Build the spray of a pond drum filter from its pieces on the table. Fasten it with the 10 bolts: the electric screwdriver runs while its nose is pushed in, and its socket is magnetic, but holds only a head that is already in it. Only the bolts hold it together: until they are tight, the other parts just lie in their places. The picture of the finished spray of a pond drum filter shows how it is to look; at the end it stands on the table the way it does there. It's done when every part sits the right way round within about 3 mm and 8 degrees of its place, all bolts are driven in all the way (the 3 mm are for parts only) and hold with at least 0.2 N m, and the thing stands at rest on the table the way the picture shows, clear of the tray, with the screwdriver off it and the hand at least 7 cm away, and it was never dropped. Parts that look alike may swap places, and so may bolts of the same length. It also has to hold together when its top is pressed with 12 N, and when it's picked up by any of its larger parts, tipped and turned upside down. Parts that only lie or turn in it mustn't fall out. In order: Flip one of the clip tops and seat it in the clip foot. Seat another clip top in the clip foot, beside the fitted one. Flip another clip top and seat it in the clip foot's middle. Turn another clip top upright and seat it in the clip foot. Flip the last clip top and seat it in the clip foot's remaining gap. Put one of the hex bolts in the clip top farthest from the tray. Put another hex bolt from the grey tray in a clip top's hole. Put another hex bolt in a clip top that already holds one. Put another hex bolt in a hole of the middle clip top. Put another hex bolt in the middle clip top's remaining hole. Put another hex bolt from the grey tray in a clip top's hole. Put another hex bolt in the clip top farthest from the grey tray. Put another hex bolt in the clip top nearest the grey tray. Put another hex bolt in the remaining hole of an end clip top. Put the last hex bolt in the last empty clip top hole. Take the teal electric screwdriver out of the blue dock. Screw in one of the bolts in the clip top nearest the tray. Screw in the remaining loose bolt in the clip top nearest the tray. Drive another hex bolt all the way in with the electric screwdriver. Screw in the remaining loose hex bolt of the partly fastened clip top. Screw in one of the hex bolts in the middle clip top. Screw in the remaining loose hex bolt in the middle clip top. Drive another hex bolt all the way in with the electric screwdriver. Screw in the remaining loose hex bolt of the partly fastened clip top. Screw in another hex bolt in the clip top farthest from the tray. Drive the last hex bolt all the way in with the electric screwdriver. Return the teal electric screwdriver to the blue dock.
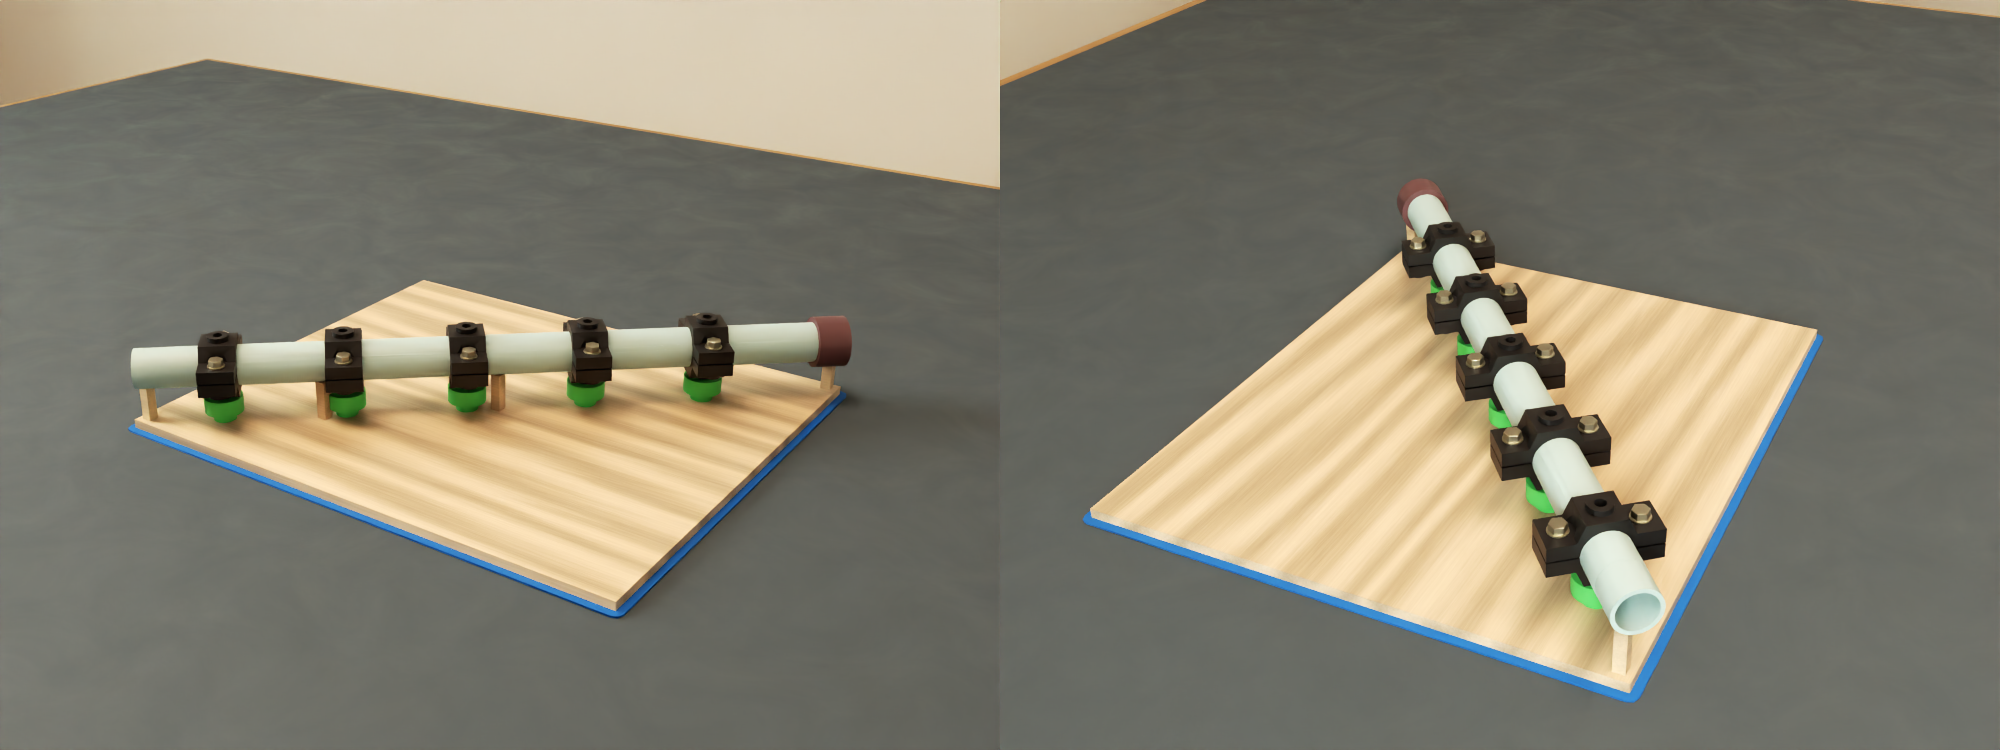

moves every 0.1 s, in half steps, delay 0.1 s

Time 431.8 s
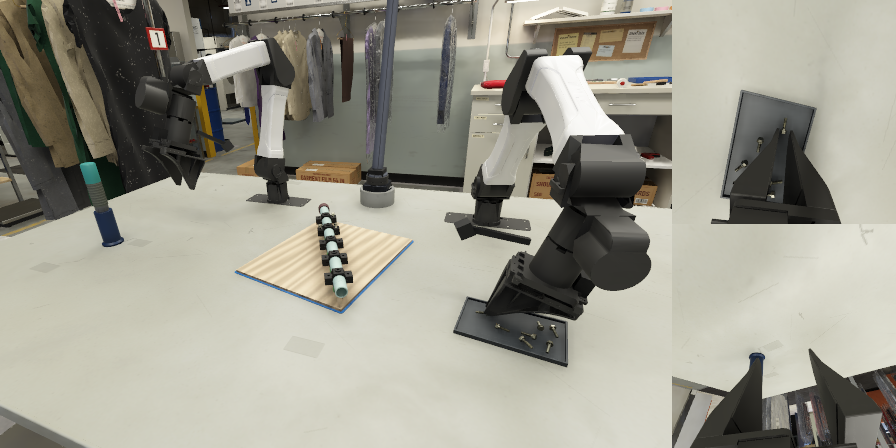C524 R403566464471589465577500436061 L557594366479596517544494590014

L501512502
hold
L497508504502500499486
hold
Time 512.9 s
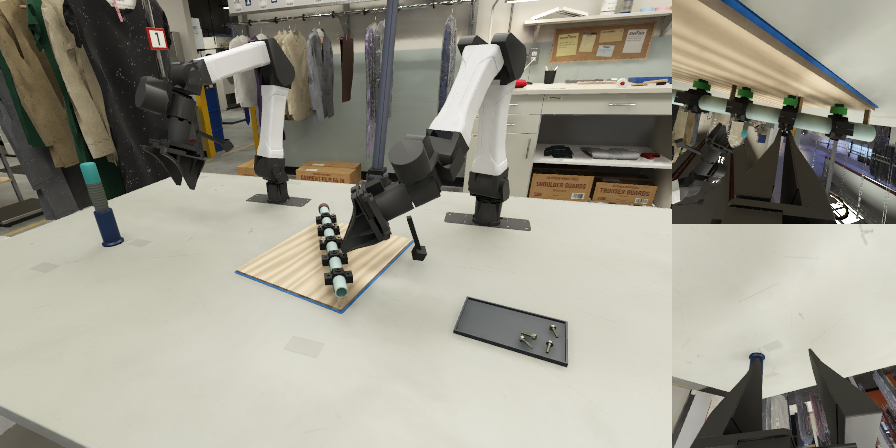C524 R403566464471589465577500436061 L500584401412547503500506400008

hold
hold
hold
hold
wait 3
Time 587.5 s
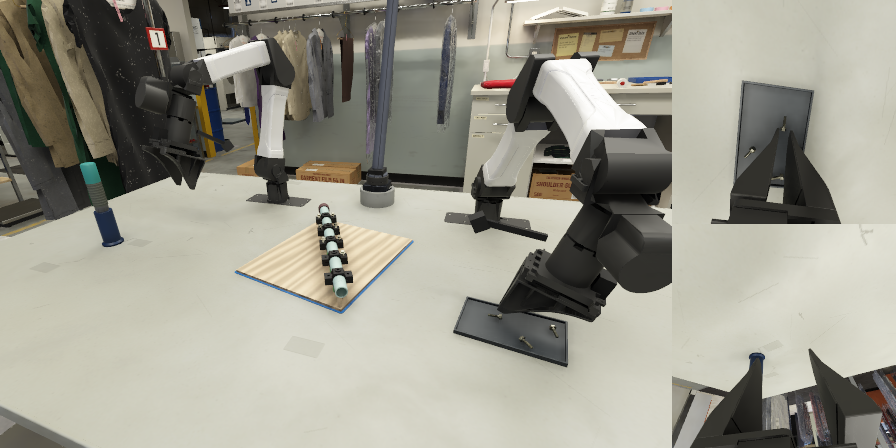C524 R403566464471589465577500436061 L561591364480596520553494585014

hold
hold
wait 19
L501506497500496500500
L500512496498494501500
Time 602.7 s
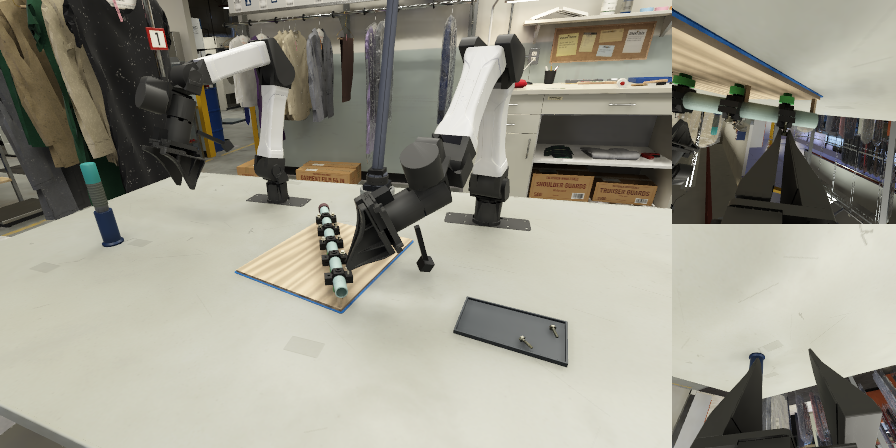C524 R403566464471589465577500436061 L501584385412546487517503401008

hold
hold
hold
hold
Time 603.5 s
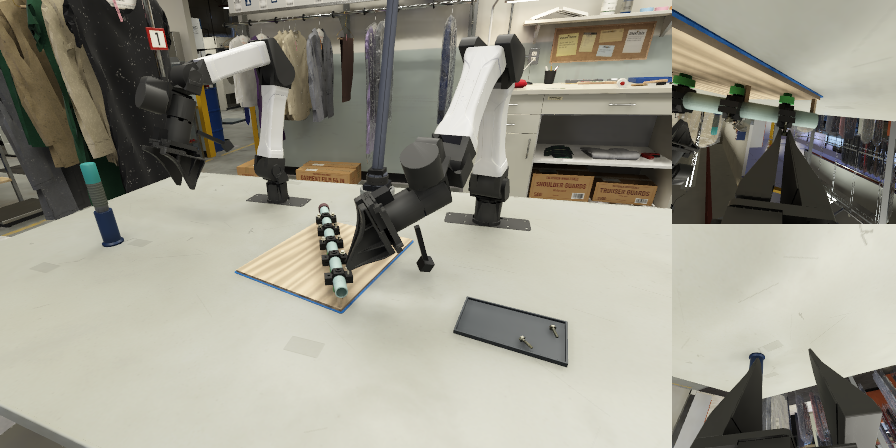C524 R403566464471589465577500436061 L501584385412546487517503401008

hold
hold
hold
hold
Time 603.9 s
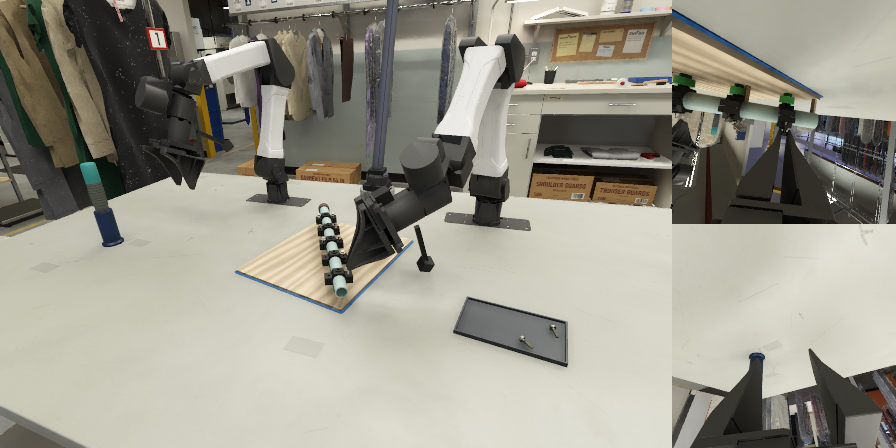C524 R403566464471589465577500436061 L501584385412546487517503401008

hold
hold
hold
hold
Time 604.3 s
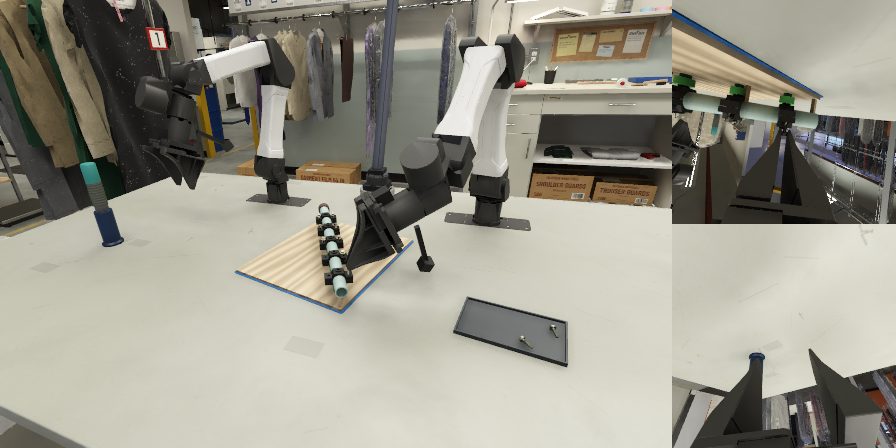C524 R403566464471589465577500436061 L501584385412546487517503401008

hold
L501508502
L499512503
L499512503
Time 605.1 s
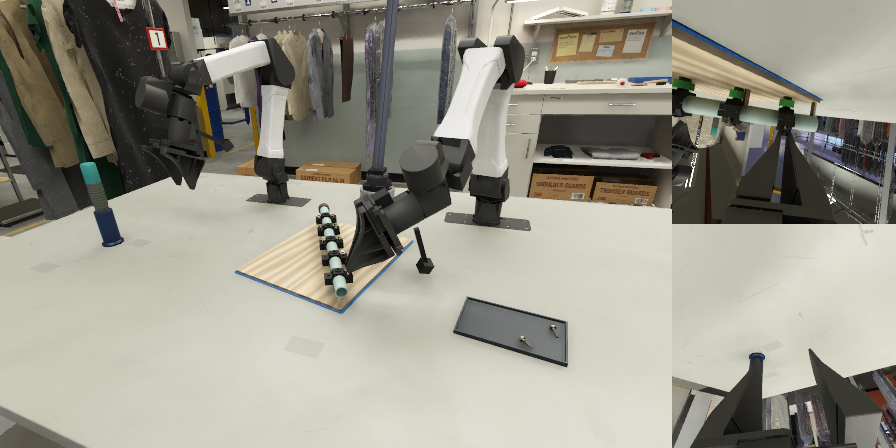C524 R403566464471589465577500436061 L501585385413547487517504402010

hold
hold
hold
hold
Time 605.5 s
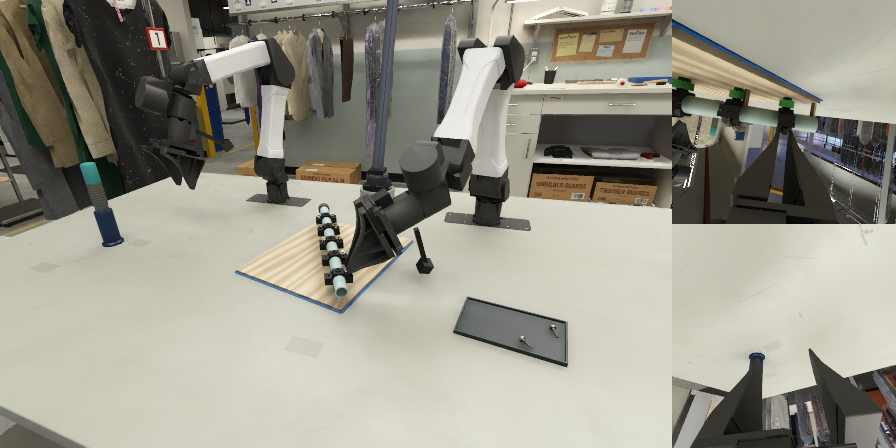C524 R403566464471589465577500436061 L501585385413547486517504402012

hold
hold
hold
hold
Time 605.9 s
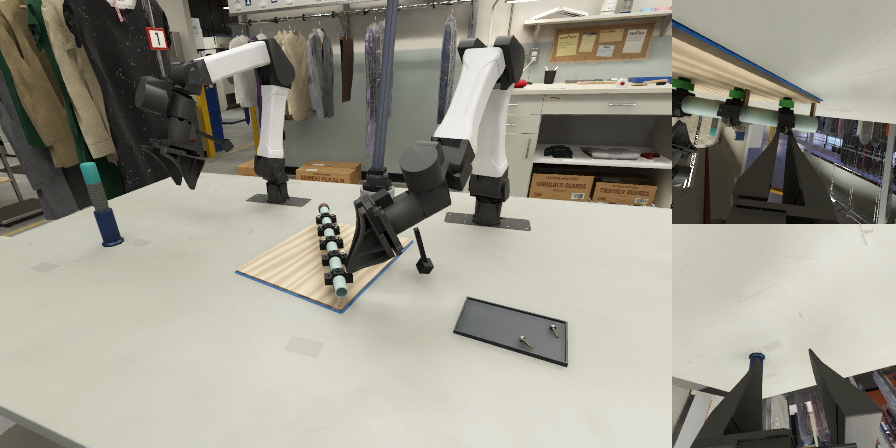C524 R403566464471589465577500436061 L501585385413547486517504402012

hold
hold
hold
hold
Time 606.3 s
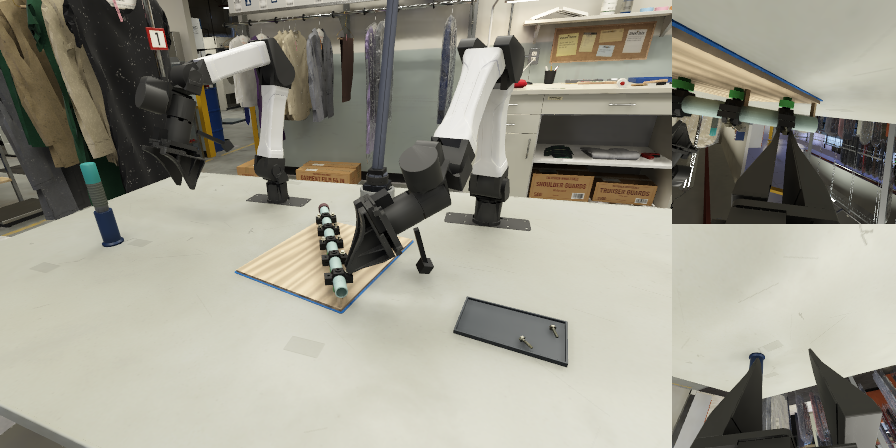C524 R403566464471589465577500436061 L501585385413547486517504402012

hold
hold
hold
hold
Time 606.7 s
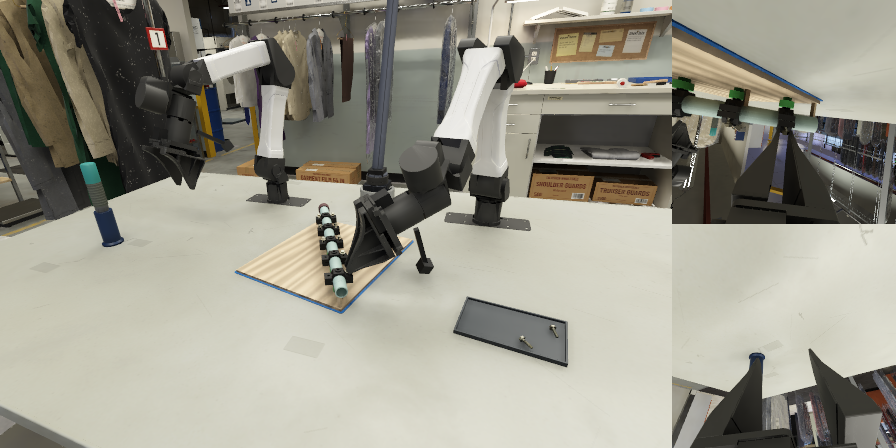C524 R403566464471589465577500436061 L501585385413547486517504402012

hold
hold
hold
hold
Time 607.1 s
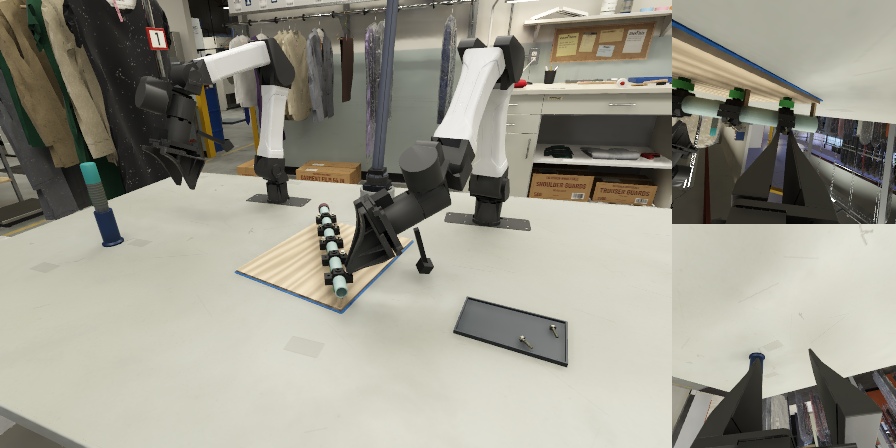C524 R403566464471589465577500436061 L501585385413547486517504402012

hold
hold
hold
hold
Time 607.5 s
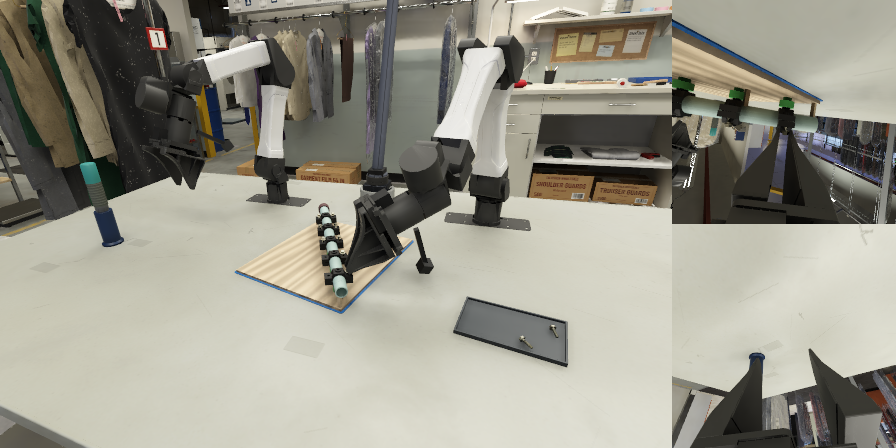C524 R403566464471589465577500436061 L501585385413547486517504402012

hold
hold
hold
hold
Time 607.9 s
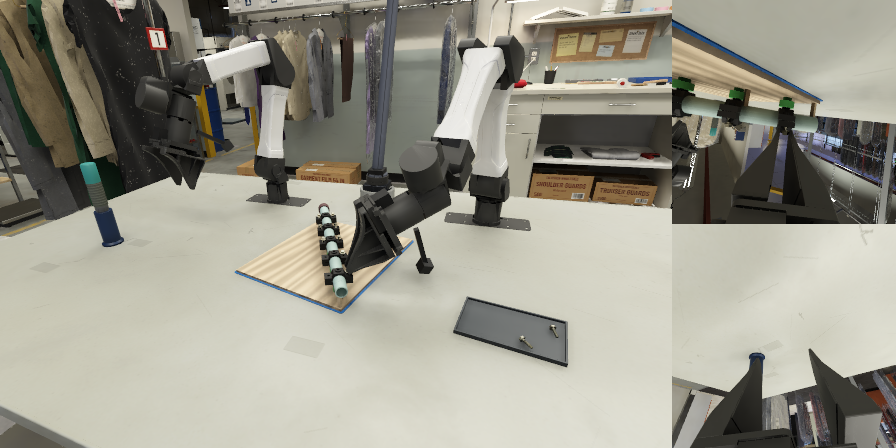C524 R403566464471589465577500436061 L501585385413547486517504402012

hold
hold
hold
hold
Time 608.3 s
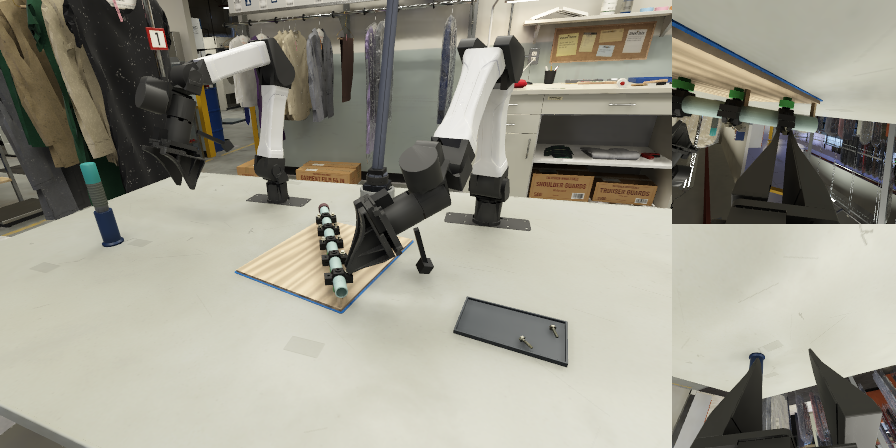C524 R403566464471589465577500436061 L501585385413547486517504402012

hold
hold
hold
hold
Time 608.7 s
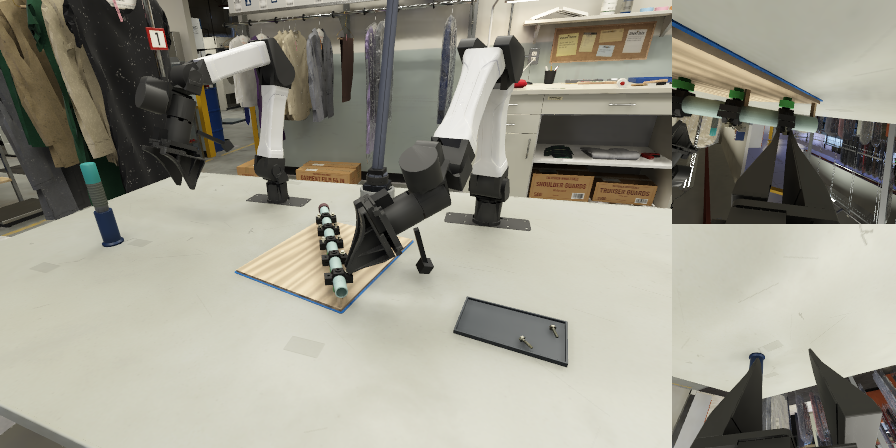C524 R403566464471589465577500436061 L501585385413547486517504402012

hold
hold
hold
hold
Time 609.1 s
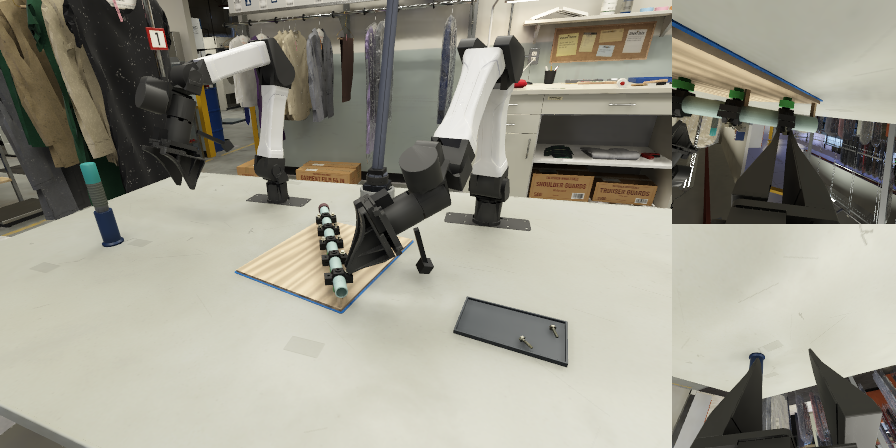C524 R403566464471589465577500436061 L501585385413547486517504402012

hold
hold
hold
hold
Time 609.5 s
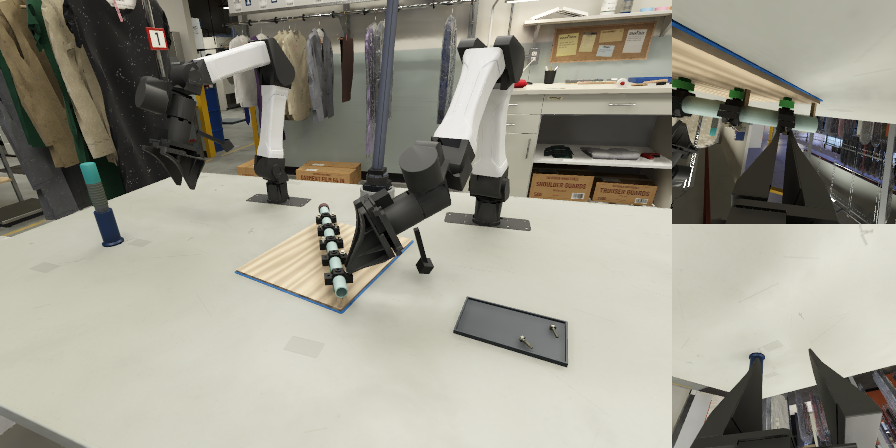C524 R403566464471589465577500436061 L501585385413547486517504402012

hold
hold
hold
hold
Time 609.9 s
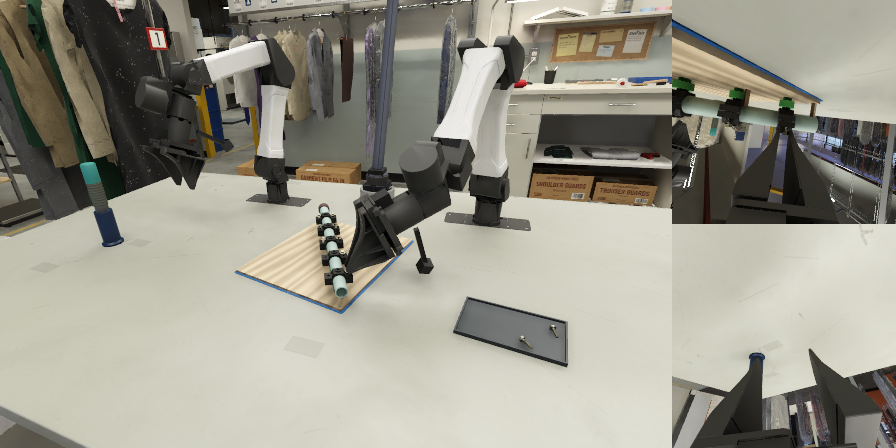C524 R403566464471589465577500436061 L501585385413547486517504402012

L500502500
L500490500500500500500
L496482502
L496474500
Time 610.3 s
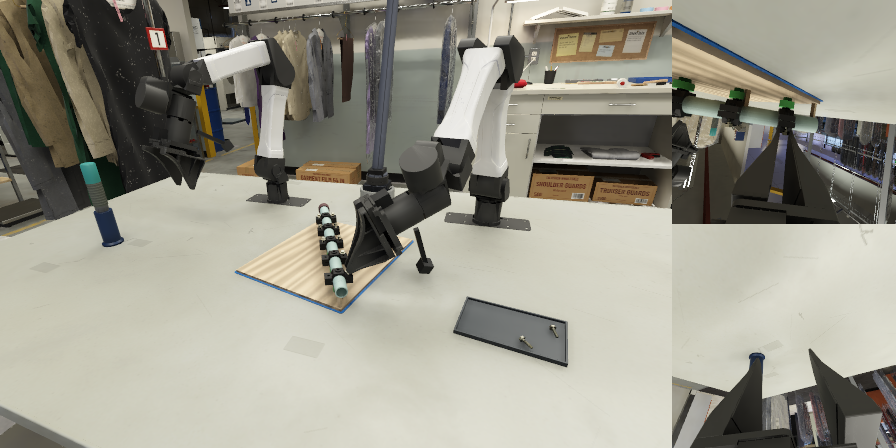C524 R403566464471589465577500436061 L501585384413547486518504402012

L499468494
L504460489496498500500
L511464477493496494500
L530482455493494486500
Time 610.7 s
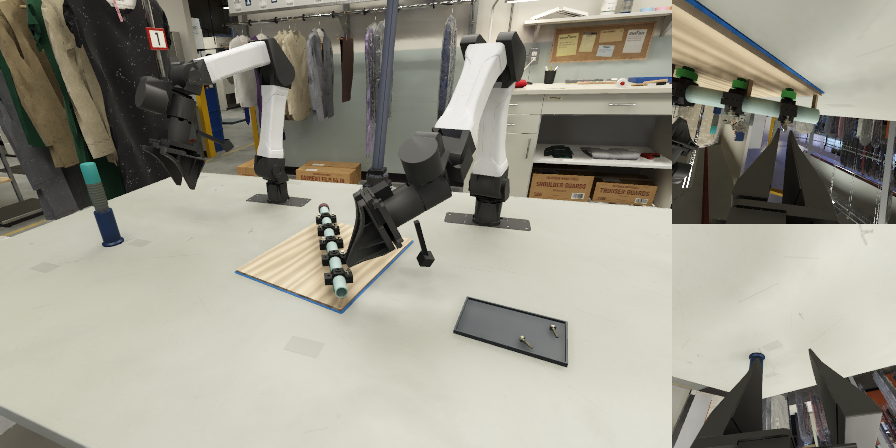C524 R403566464471589465577500436061 L502581384413548486518504402012

L550504437493494475500
L569520426491492467500
L580530425493494461505
L589536432496496458500
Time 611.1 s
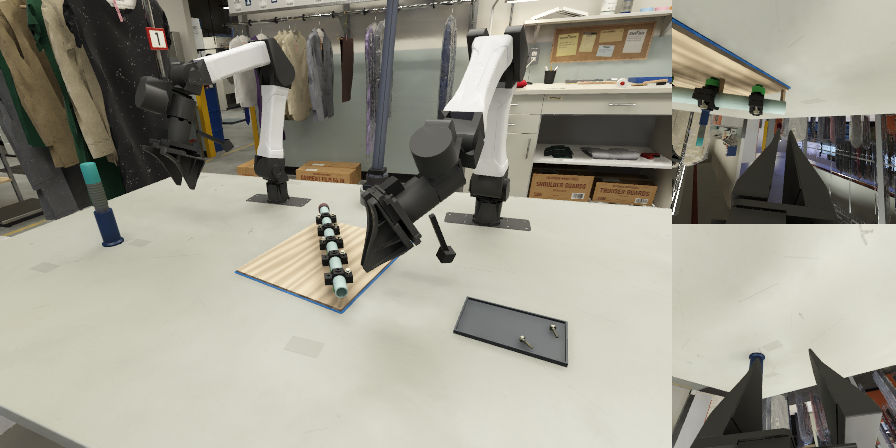C524 R403566464471589465577500436061 L510580373422559480522495403012

L595534440498500459500
L601528448498504459500
L604522453501506460504
L607518461505508460500
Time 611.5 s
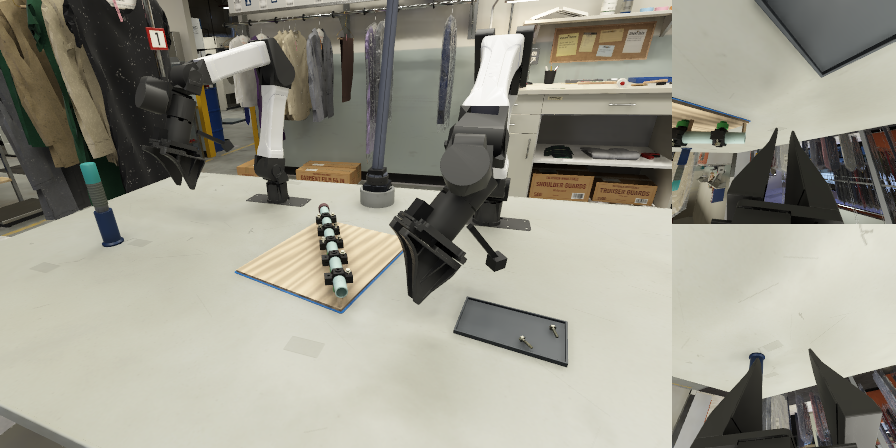C524 R403566464471589465577500436061 L529586361442578478520487403017

L612516470510510460500
L614512480513514461500
L611508488514516465504
L603504494516518468500
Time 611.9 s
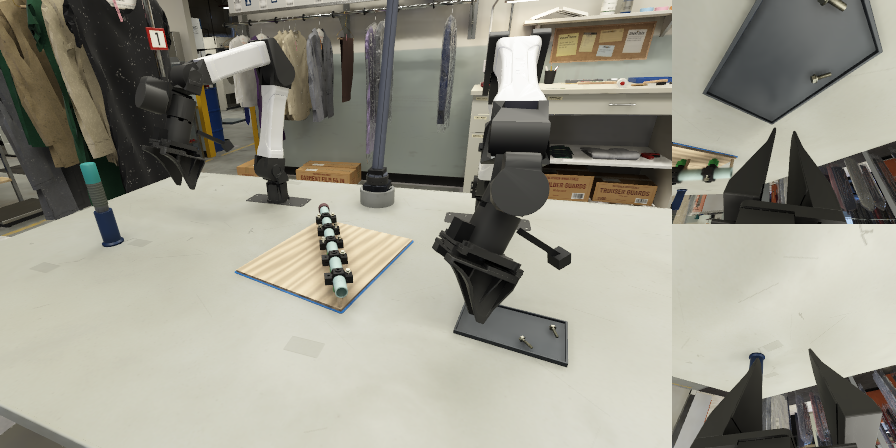C524 R403566464471589465577500436061 L551589355464592486509489401021

L592500499516516473500
L578500501517514479500
L563502503515512484500
L547506502512510488500
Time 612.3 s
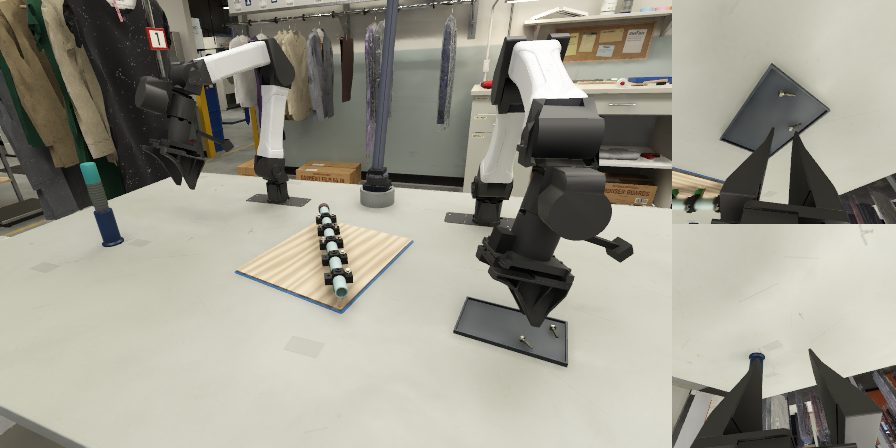C524 R403566464471589465577500436061 L569589355481598499497499400025

L532508503507508492504
L520512500505504496500
L511514499
L503514501502502499497
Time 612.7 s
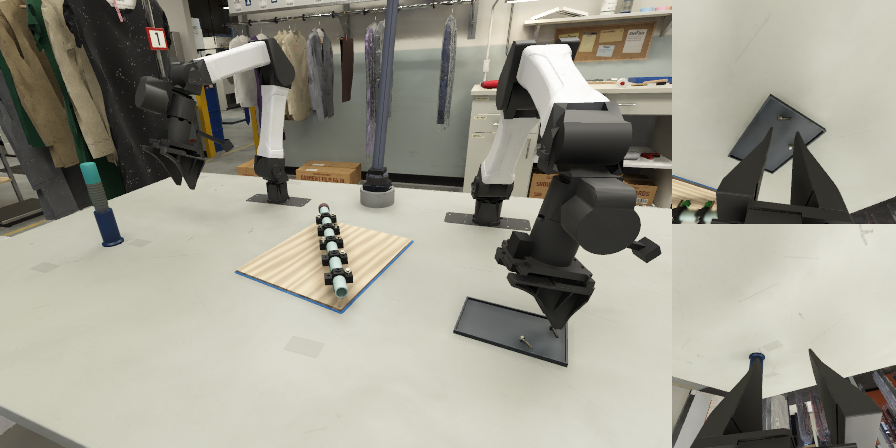C524 R403566464471589465577500436061 L576590356487599506492505400029

hold
L504508503502500499500
hold
hold
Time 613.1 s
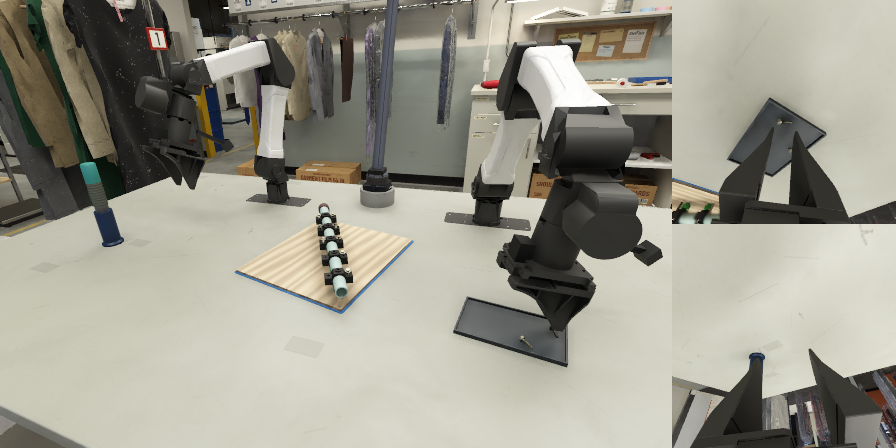C524 R403566464471589465577500436061 L575591356487599506492505400026

hold
L503506501
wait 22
L503510501
L504516500502498499500
L504522500502496499500
L503524501500498500500
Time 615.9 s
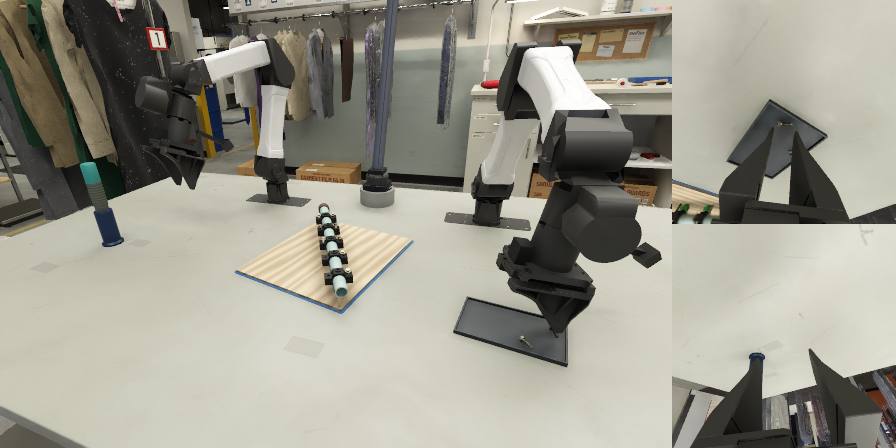C524 R403566464471589465577500436061 L576593355487599506493505400026

L501522502
L501518502
L503512501
L503508501502500499490
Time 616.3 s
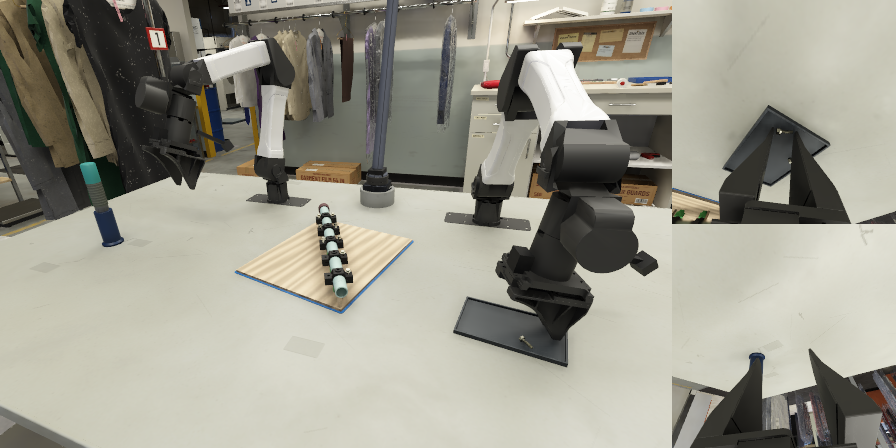C524 R403566464471589465577500436061 L576595356487599506493505400026

hold
hold
L503508501502500499494
hold
hold
hold
L501508502502500499500
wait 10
L501506502
L500494500500500500500
L502484499
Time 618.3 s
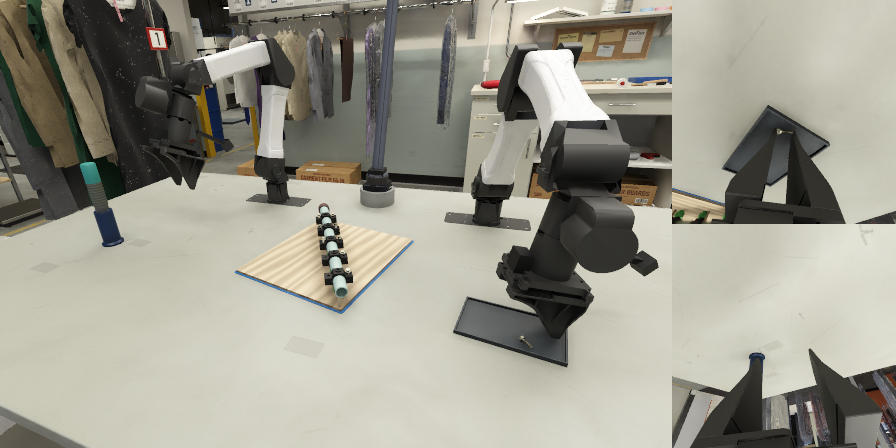C524 R403566464471589465577500436061 L576595356487599506493505400019

L499478498
L499478498497498499500
L497486499497488499500
L498492501498474496500
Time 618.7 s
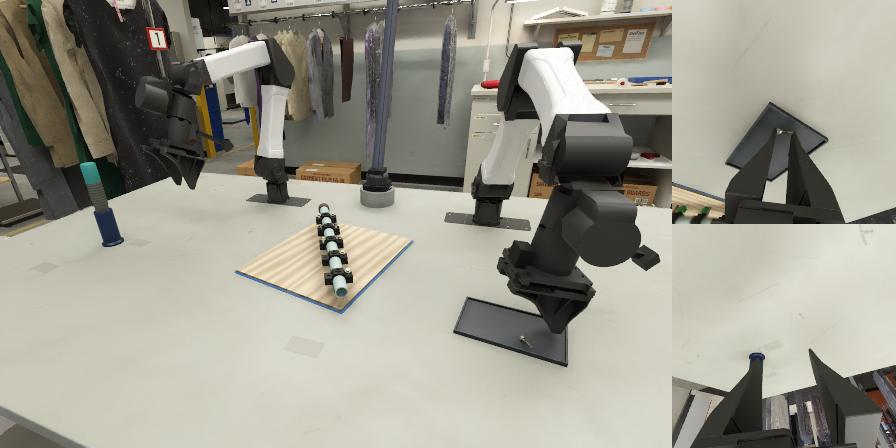C524 R403566464471589465577500436061 L576593356487599506494505400019

L496494502497458495500
L496492500495444494500
L495492498493432494500
L491494500494424496500
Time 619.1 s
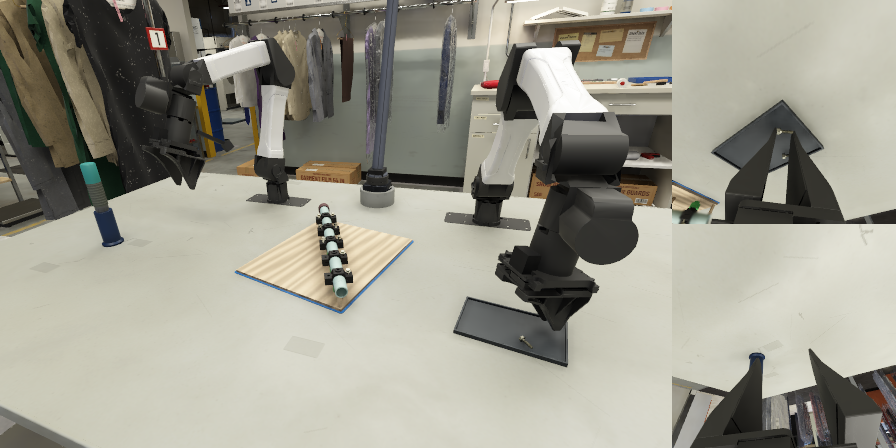C524 R403566464471589465577500436061 L576593357490599502525504403019

L488496499492424497500
L486496498493432499500
L488496497494446501500
L490496498496456500500
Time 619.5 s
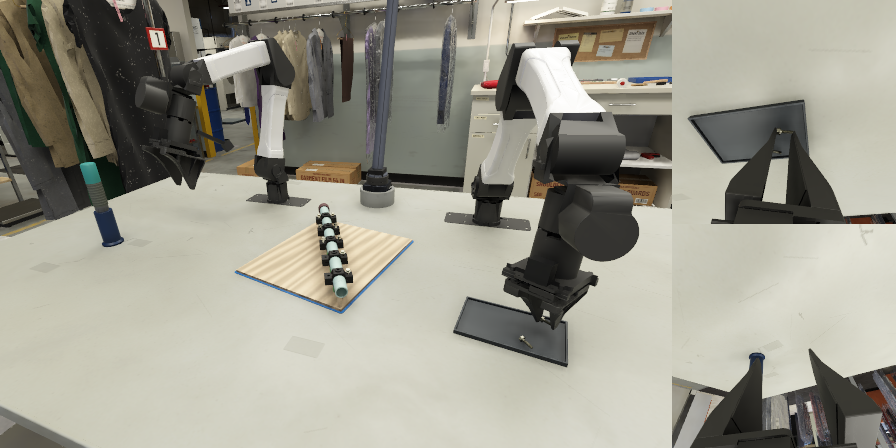C524 R403566464471589465577500436061 L573593357492600494568501427019

L492496497496468500500
L494498496496478500500
L495506498498488501500
L498512501
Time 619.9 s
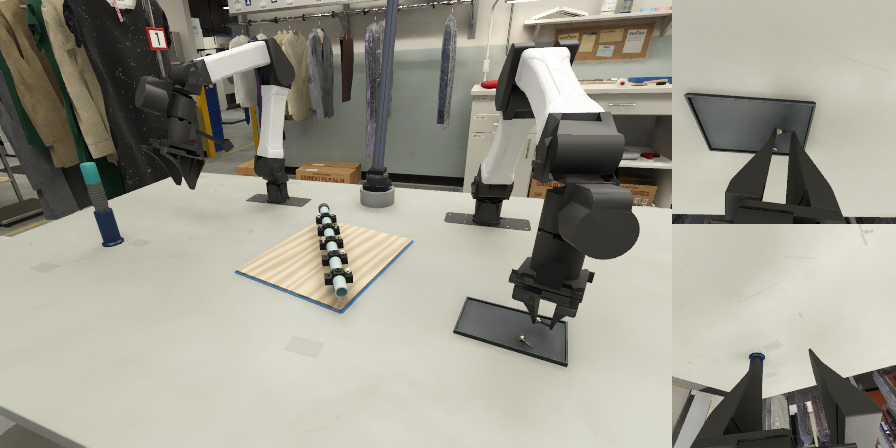C524 R403566464471589465577500436061 L572593356494599490582499442019

L499514503500500500500
L498516501
L500514500
L498512501502500499515
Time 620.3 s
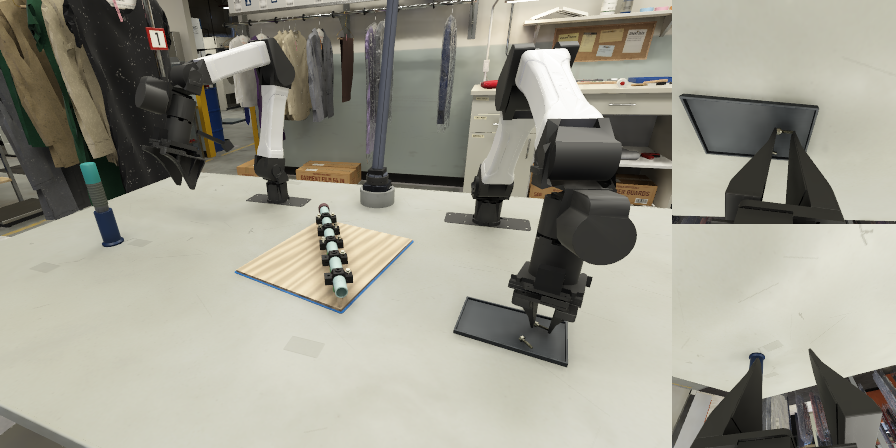C524 R403566464471589465577500436061 L572595356494599490582500443019

L501510502502500499507
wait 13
L500504500
L500494500500500500500
L497484499
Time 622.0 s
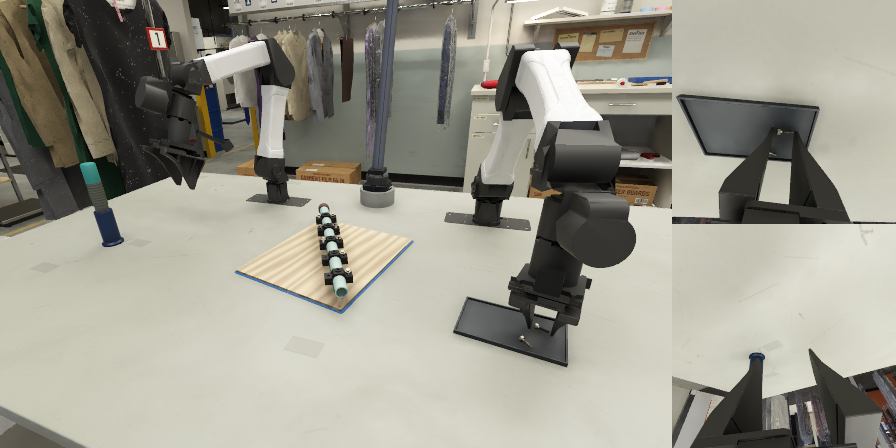C524 R403566464471589465577500436061 L572596356494599490582500443026

L497478499
L501476497497504499500
L501482502498514496500
L504486505498526492500
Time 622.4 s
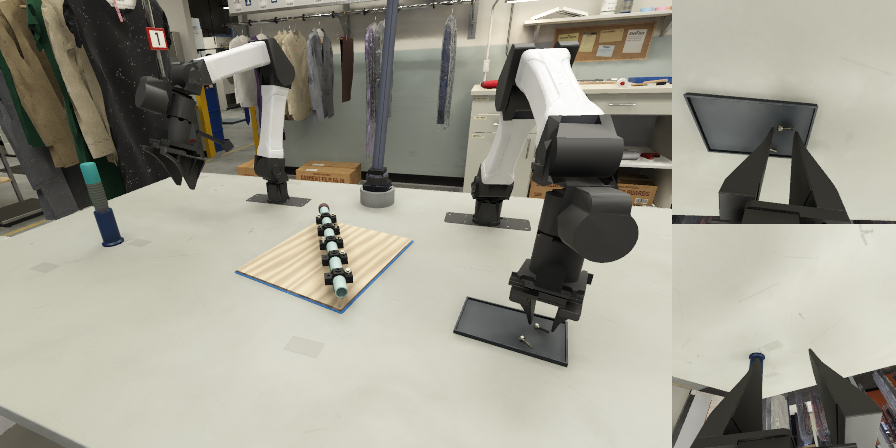C524 R403566464471589465577500436061 L572593357494599491582500442026

L505488502496540486500
L507488501496554482495
L509490505499566478500
L509490505502574477500
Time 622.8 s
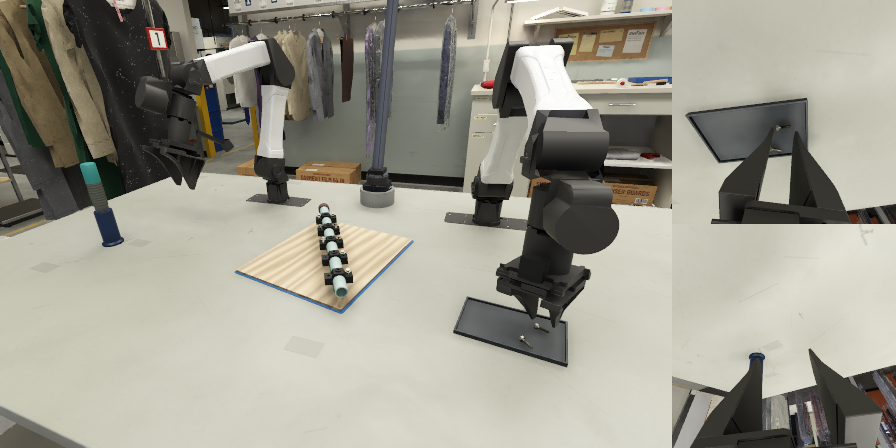C524 R403566464471589465577500436061 L573591357500600490564493424022

L508490503504578476500
L504488500503578474496
L501486502505578473500
L496484500506578475500
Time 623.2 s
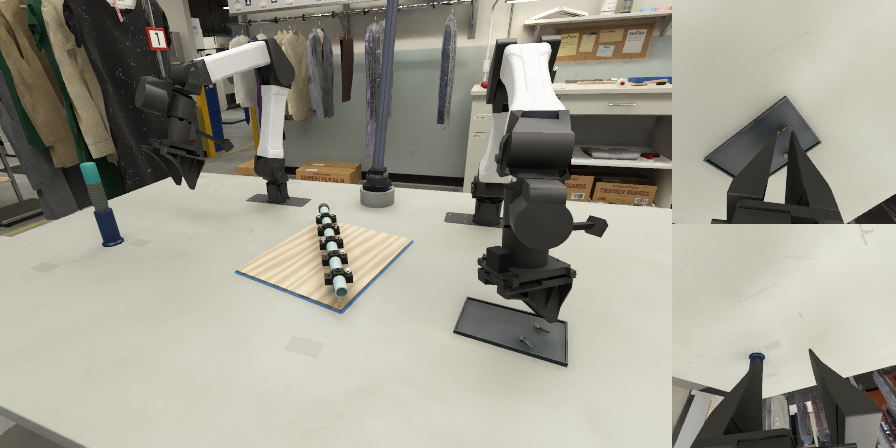C524 R403566464471589465577500436061 L575590358510599490522488403017

L493486499507572477500
L493488499508562479496
L491494500509552481500
L491498500507544486500
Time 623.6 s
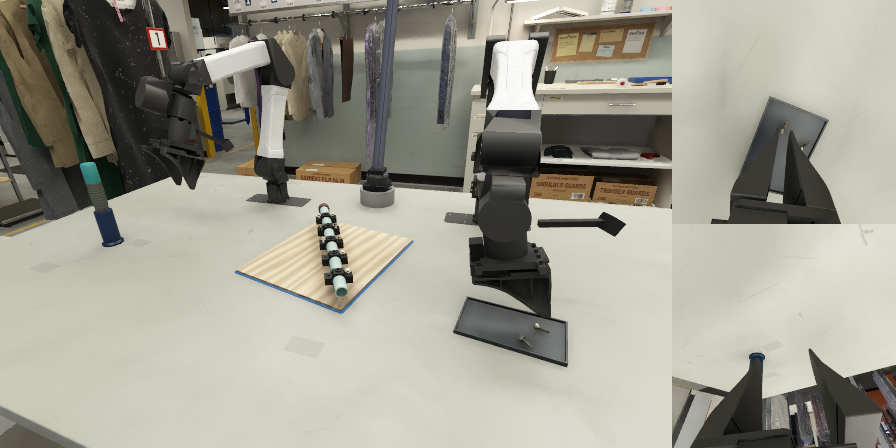C524 R403566464471589465577500436061 L574588358522597487466495406013

L494502501506534489500
L496504502503522492500
L496510502502512495500
L498514501
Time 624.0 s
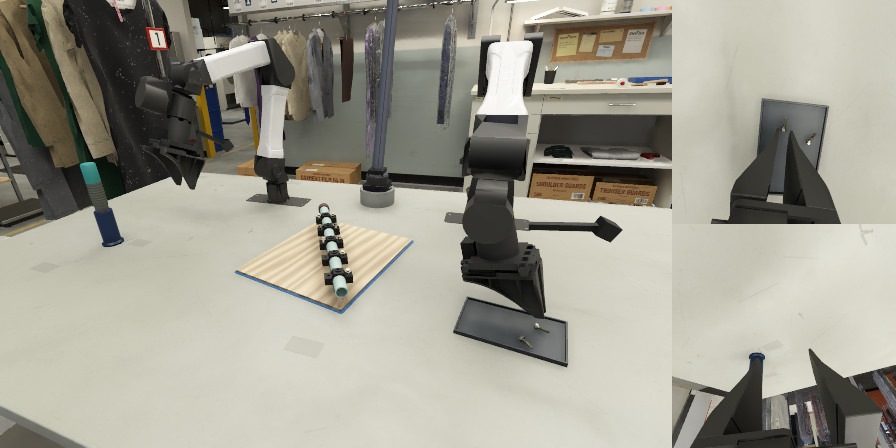C524 R403566464471589465577500436061 L572589358527595486445503417013

L500512500
L500510500
hold
hold
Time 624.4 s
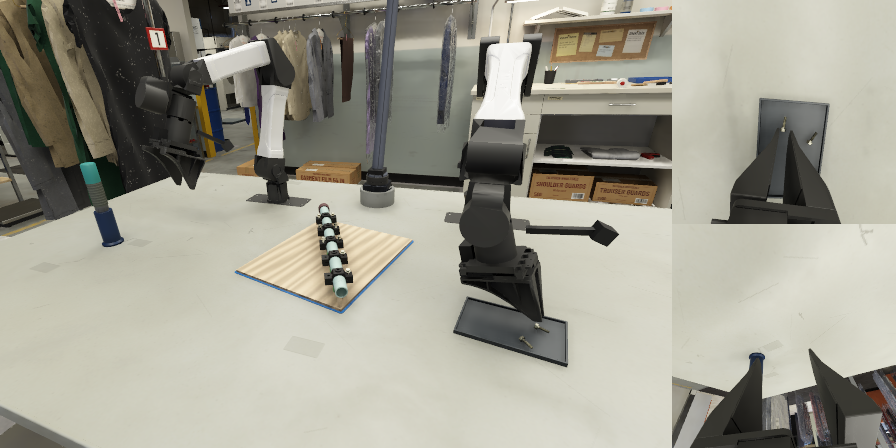C524 R403566464471589465577500436061 L572591358527595486443504418013

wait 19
L501510502
L499518503503502501500
L499522503
L496520502502500499500
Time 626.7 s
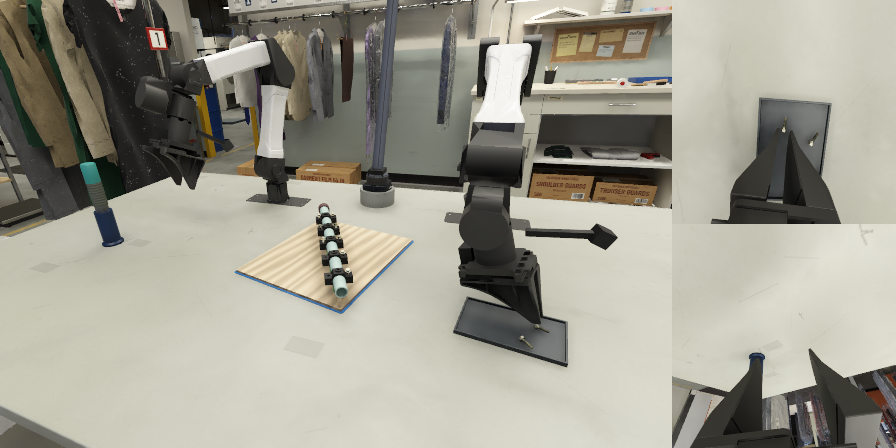C524 R403566464471589465577500436061 L572592358526596486443504418013

L500518500
L503516501
L498512501
hold
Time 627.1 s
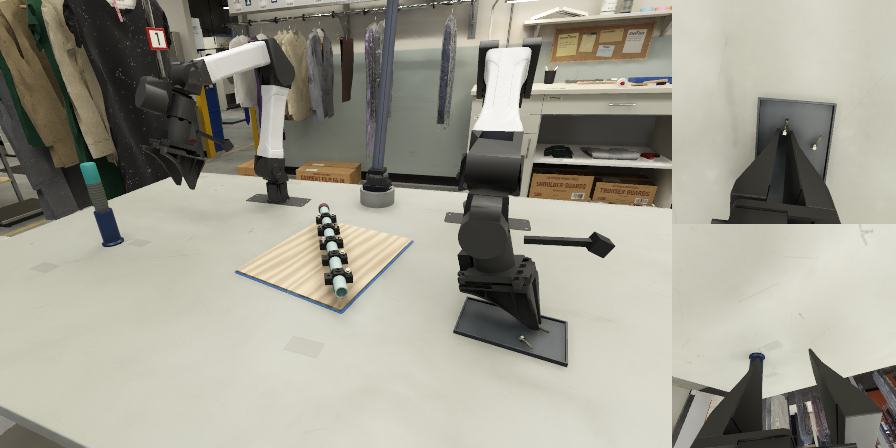C524 R403566464471589465577500436061 L572595358527595487443504418013

hold
L501508502500500500487
hold
hold
hold
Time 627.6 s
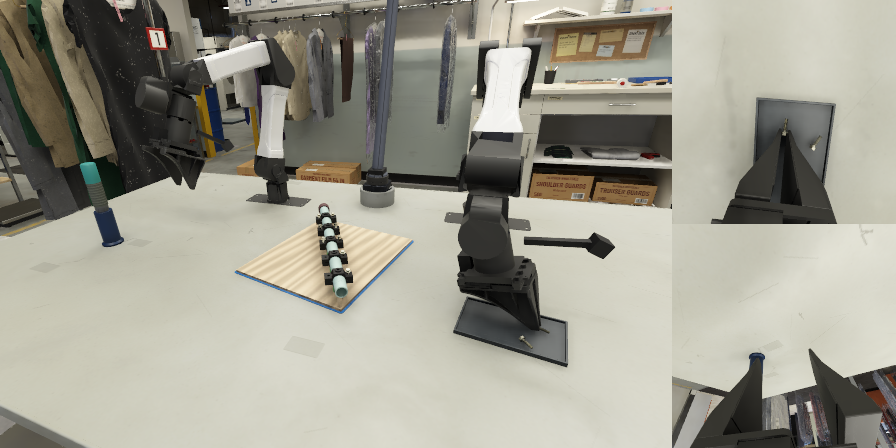C524 R403566464471589465577500436061 L572595357526595486443503418008

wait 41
L502506504
L501498502
L498486501500500500500
L497480499
L498474496
L489472494493496508500
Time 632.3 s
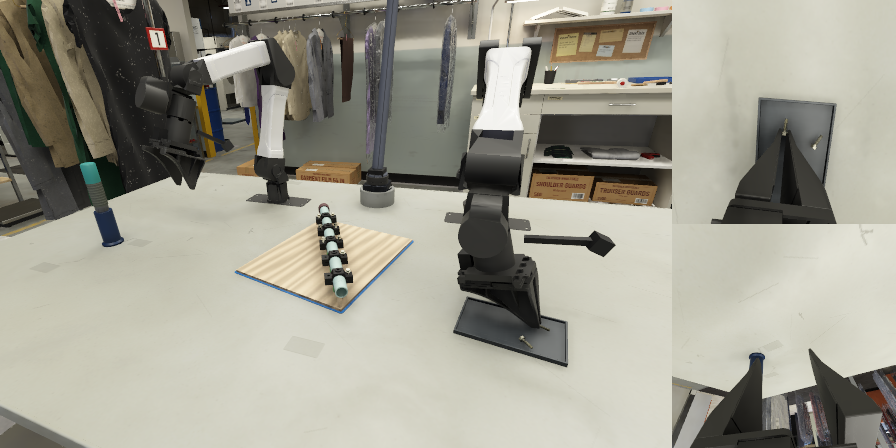C524 R403566464471589465577500436061 L572594358527595486443504418008

L474470492489492514500
L457476494483486526500
L440482495480480534500
L422482499479474545500
